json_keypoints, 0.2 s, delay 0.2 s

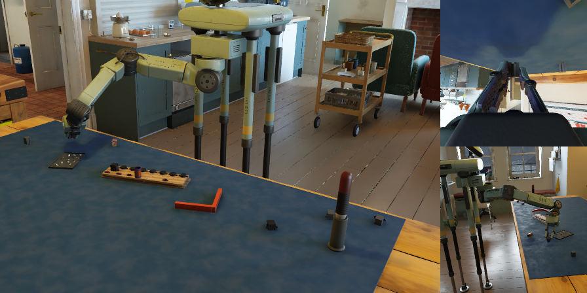R 654 -423 57, -36 -69 -63, 88 -47 0, 20. Base. Camera 1797 1035 707, -79 -49 -37, -53 85 2
{"arm": {"points": [697.1, -340.3, 132.9, 636.0, -413.4, 57.2, 671.4, -432.1, 57.3]}, "base": [0.0, 0.0, 0.000]}

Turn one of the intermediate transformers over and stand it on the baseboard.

{"arm": {"points": [698.2, -338.2, 110.7, 639.9, -415.5, 38.1, 667.6, -430.1, 38.1]}}
